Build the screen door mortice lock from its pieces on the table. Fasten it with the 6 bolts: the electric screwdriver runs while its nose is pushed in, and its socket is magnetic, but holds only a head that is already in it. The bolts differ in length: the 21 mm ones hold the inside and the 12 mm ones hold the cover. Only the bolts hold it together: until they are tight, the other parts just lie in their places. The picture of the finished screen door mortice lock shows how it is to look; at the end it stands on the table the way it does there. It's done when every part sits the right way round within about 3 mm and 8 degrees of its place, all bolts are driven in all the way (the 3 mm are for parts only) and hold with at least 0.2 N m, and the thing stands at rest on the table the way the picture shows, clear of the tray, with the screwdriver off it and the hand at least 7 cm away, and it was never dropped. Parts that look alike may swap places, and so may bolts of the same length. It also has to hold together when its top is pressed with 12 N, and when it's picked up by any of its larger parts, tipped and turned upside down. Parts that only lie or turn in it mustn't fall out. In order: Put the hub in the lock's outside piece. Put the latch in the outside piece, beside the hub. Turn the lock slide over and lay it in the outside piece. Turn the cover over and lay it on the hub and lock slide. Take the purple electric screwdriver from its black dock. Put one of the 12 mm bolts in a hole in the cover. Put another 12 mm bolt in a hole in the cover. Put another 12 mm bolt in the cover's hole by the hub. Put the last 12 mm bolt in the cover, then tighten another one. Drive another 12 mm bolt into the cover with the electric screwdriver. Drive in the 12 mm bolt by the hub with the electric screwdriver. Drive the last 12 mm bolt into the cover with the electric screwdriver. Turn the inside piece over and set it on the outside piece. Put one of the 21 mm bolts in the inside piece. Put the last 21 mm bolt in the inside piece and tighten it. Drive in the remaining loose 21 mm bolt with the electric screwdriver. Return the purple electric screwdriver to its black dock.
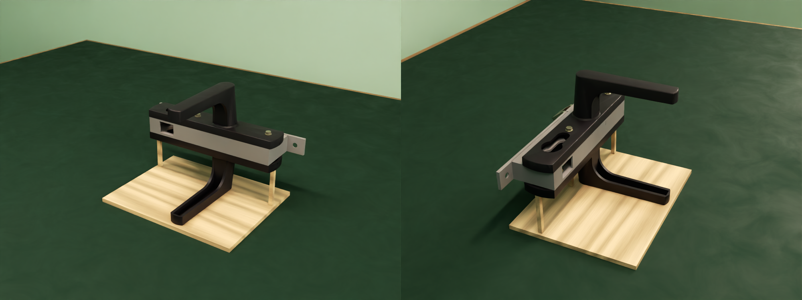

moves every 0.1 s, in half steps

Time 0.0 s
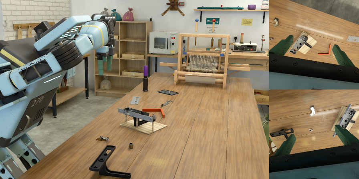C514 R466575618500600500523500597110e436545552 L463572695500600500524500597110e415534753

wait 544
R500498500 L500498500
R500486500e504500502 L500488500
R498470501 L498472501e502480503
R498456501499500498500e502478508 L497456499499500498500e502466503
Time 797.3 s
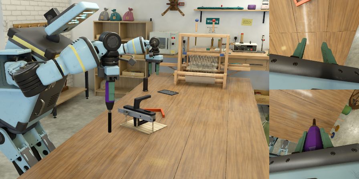C514 R480584536500600500528500404034e412562513 L536607771500600499415500553043e459568769

B510541500
B510541500
B510540500
B510540500
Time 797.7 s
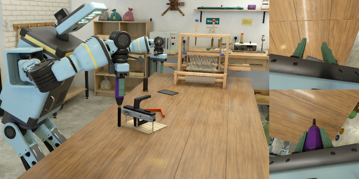C514 R489584552500600500528500404034e421562530 L544607787500600499415500553043e468568785

B510540500
B510540500
B510539500
B510538500
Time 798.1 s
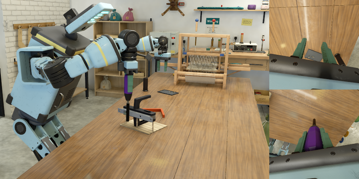C514 R497584568500600500528500404034e429562545 L552607803500600499415500553043e476568800

B509537500
B509536500
B509535500
B509534500
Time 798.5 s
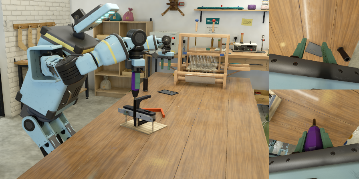C514 R504584582500600500528500404034e437562559 L560607817500600499415500553043e484568815

B508533500
B508532500
B507531501
B507530501
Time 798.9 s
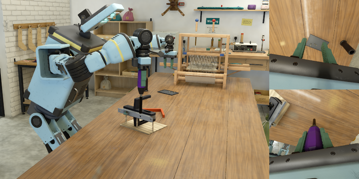C514 R511584594500600500528500404034e443562572 L566607829500600499415500552043e490568827

B507528500
B507527499
B506525500
B506524500
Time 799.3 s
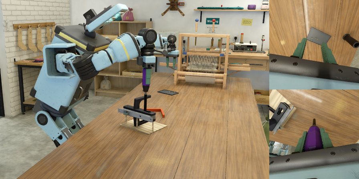C514 R517584605500600500528500404034e449562583 L572607840500600499415500552043e496568838

B506522500
B505521500
B505519500
B504517500
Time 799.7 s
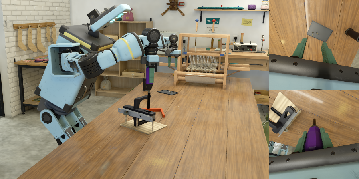C514 R521584613500600500528500404034e453562591 L576607848500600499415500552043e500568846

B504515500
B503514500
B503512500
B503510500
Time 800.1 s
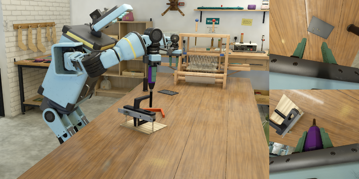C514 R523584618500600500528500404034e456562597 L579607853500600499415500552043e503568852

B502508500
B501507500
B501505500
hold
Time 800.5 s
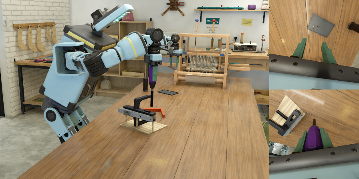C514 R525584620500600500528500404034e458562599 L580607855500600499415500552043e504568855

hold
hold
hold
hold
